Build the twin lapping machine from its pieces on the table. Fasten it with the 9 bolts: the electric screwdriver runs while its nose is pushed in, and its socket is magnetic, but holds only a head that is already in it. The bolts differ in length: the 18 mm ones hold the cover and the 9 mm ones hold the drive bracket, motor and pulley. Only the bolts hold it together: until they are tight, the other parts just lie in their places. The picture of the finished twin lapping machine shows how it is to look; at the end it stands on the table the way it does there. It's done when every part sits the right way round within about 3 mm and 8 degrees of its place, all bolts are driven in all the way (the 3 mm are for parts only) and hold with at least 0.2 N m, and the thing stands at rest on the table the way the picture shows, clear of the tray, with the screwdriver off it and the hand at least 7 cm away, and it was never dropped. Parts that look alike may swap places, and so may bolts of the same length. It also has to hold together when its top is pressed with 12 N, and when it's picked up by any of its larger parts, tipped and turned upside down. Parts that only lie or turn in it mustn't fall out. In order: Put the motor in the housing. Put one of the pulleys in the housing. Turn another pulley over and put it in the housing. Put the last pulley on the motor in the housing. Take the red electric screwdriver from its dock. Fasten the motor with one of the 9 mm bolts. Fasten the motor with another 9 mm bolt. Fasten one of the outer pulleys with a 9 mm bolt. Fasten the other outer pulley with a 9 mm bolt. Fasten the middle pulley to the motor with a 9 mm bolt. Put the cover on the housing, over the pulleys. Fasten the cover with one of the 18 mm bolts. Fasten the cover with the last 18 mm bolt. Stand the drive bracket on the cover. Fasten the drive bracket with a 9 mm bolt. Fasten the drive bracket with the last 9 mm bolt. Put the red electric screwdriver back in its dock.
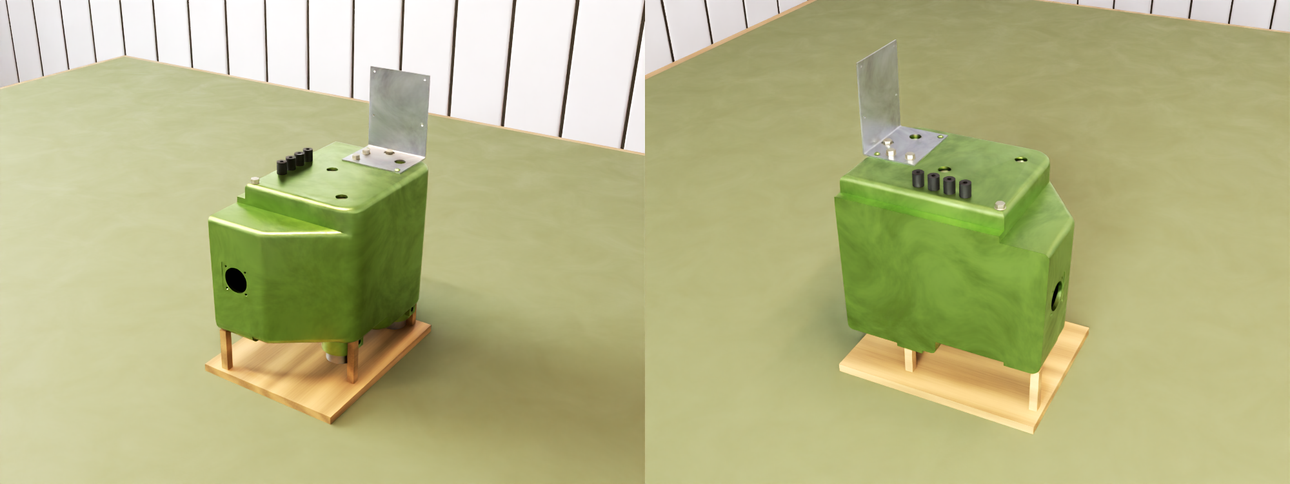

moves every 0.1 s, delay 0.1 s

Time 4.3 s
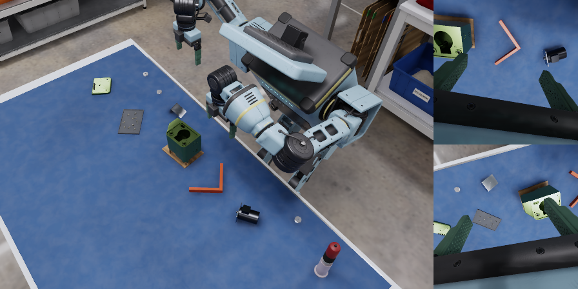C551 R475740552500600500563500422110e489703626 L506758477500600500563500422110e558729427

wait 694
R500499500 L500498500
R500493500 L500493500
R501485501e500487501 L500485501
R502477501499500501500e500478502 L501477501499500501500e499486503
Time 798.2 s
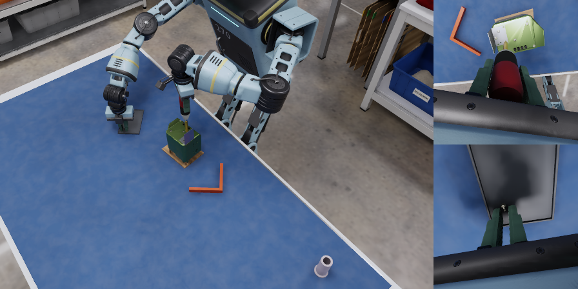C551 R400831537500600499600500503011e428740598 L473757500500600499467501595037e545714474

hold
hold
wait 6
R500500500500500500489
hold
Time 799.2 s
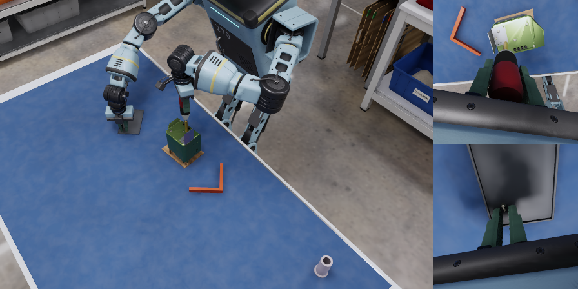C551 R400831537500600499600500503011e428739598 L473757500500600499467501595037e545714474

hold
hold
hold
hold
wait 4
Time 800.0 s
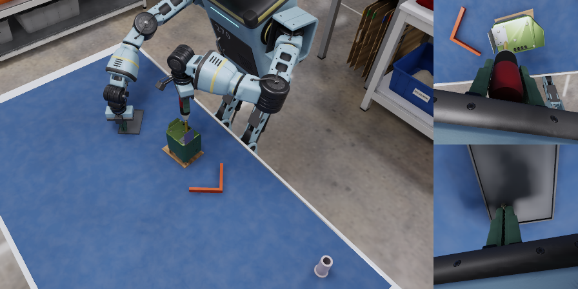C551 R400831537500600499600500503001e428739598 L473757500500600499467501595037e545714474

hold
hold
hold
hold
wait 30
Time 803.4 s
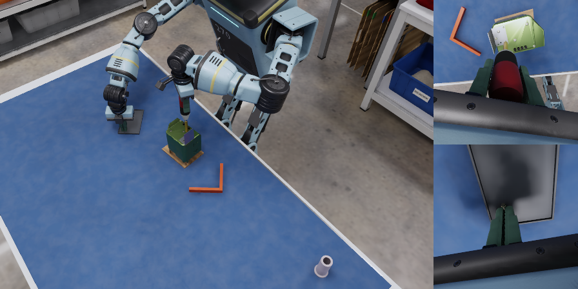C551 R400831537500600499600500503001e428739598 L473757500500600499467501595037e545714474

hold
hold
hold
hold
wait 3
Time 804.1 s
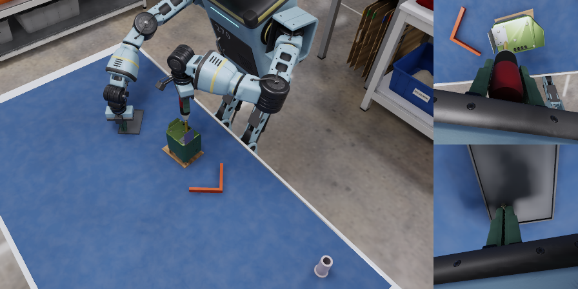C551 R400831537500600499600500503001e428739598 L473757500500600499467501595037e545714474

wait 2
L500500500
L501502500
L501503501
L500503501
L500504501
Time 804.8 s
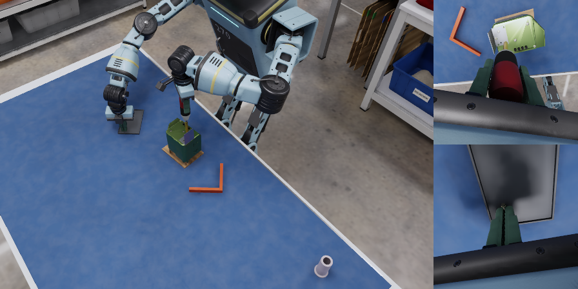C551 R400831537500600499600500503001e428739598 L473758500500600499467501595037e545715474

L500505500
L500504500
L500504500
L500504500
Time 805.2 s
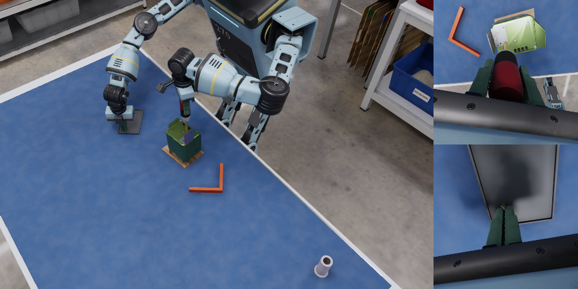C551 R400831537500600499600500503001e428739598 L473760500500600499467501595037e545716473

L500504500
L500503500
L500503501
L500499500
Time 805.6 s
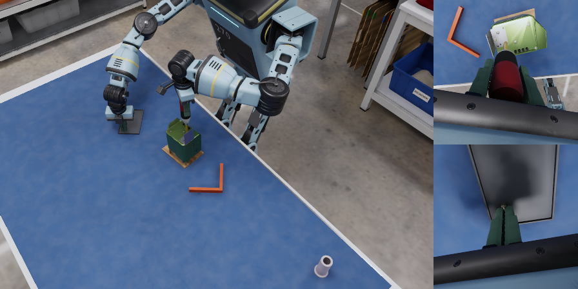C551 R400831537500600499600500503001e428739598 L473762500500600499467501595037e545717473

hold
hold
hold
hold
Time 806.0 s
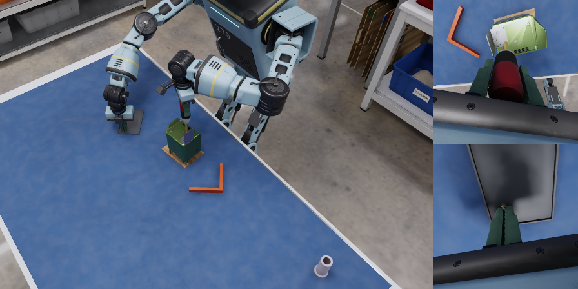C551 R400831537500600499600500503001e428739598 L473762500500600499467501595037e545717473

hold
hold
hold
hold
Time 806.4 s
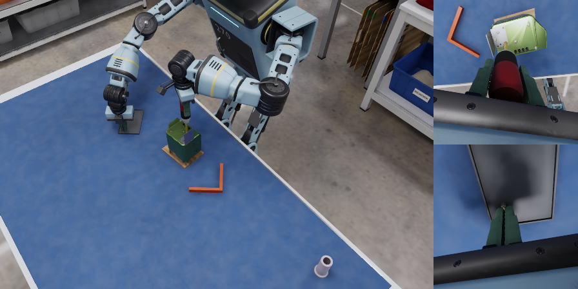C551 R400831537500600499600500503001e428740598 L473762500500600499467501595037e545717473

hold
hold
hold
hold
